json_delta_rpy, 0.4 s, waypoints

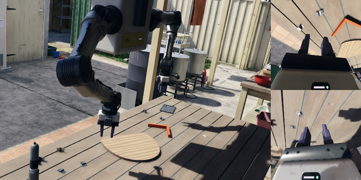R 169 -263 173, 0 0 -100, 83 56 0, 36. L 70 475 208, 0 1 -100, 65 -76 0, 36. Base. Camera 884 -1315 801, -47 83 -30, 84 53 13

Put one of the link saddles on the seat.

{"right": {"position": {"x": -64.1, "y": -41.4, "z": -88.1}, "rotation": {"roll": 0.0, "pitch": 0.0, "yaw": 23.8}}, "left": {"position": {"x": -78.4, "y": 12.0, "z": -93.8}, "rotation": {"roll": -0.2, "pitch": 0.3, "yaw": -27.8}}, "base": {"forward": -0.1, "left": 0.0, "turn_left": 0.0}}
